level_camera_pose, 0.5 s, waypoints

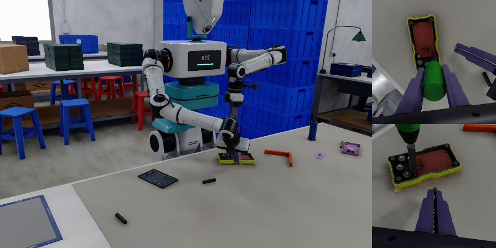R 242 581 1312, 26 76 60, 91 0 -41, 3. L 222 458 1390, -1 100 0, 8 0 -100, 32. Base. Camera 1401, 1 31 95, 100 -3 0
R560645578526576560591500459003 L556615597499600500508500400032 B500500500

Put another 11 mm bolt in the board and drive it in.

R575645600532567567590500457003 L556614597499600500508500400000
